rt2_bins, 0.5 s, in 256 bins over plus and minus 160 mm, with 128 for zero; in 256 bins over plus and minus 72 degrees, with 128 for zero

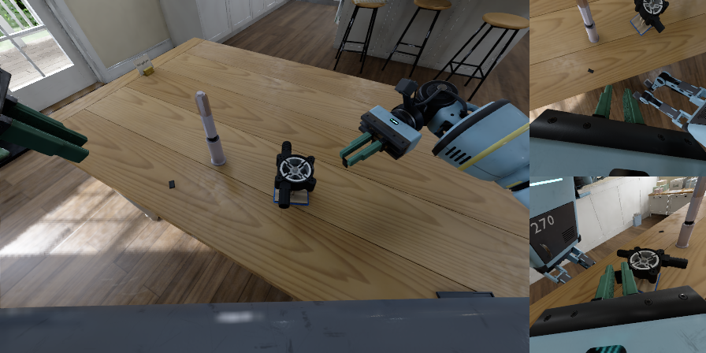R 486 -187 926, -43 85 -30, 89 45 -1, 14. L 404 256 1049, 21 -37 -91, -87 -50 0, 20. Base. Head -1 54. Camera 205 -2 1245, 59 -1 -81, -2 -100 0

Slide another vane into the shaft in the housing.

0 133 185 116 156 142 150 234 128 128 128 128 128 128 208 128 128 128 128 128
